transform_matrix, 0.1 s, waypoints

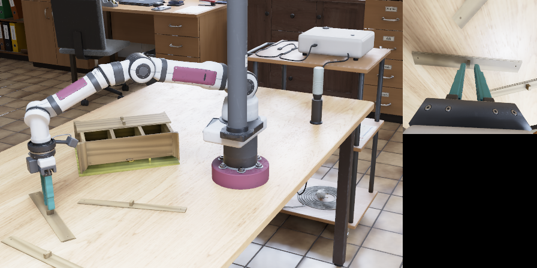R 339 444 800, 0 0 -100, -86 51 0, 21. Camera -715 1460 1517, 47 -81 -35, -87 -49 -2
matrix: -0.510 -0.860 -0.004 0.339 -0.860 0.510 -0.002 0.444 0.003 0.002 -1.000 0.800; gripper: 0.021

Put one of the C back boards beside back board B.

matrix: -0.512 -0.859 0.002 0.341 -0.859 0.512 -0.003 0.441 0.002 -0.004 -1.000 0.780
